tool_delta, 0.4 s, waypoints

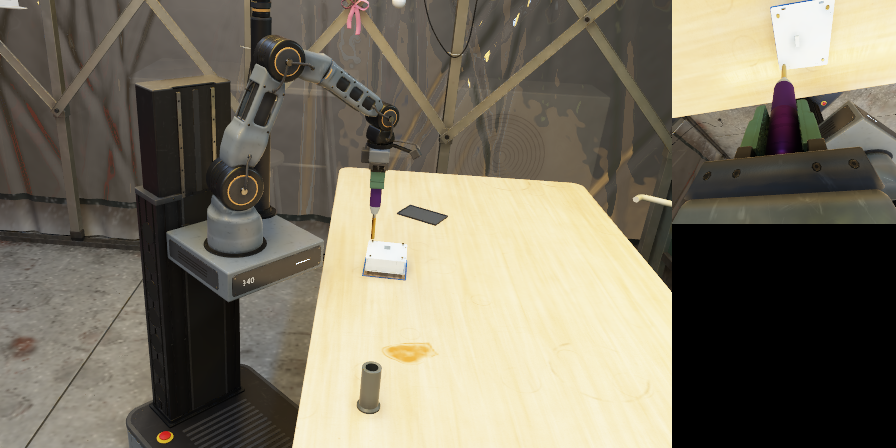R 146 610 1643, 1 100 0, -7 1 -100, 32. Base. Camera 1613, 2 41 91, 100 -5 0

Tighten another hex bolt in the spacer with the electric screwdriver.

R500500504499499500469 B500500500
